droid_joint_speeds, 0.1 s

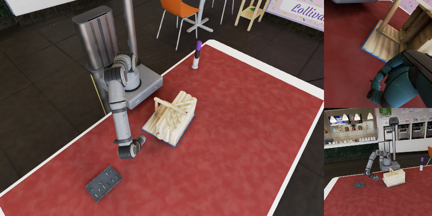R joints 50 59 12 75 10 84 -132, 359 -214 27, -26 3 -97, -4 100 5, 0, tips 15 33 90, 16 44 92, 6 37 58. Torso joints 517. Base. Camera 759 -494 946, -40 46 -79, 74 67 1

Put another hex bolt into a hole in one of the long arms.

[0.15, -0.56, 0.05, 0.35, 0.39, 0.01, 0.45, 1.00, 0.000, 0.000, 0.000, 0.000, 0.000, 0.000, 0.000, 0.000, 0.000, 0.000, 0.000, 0.000, 0.00]
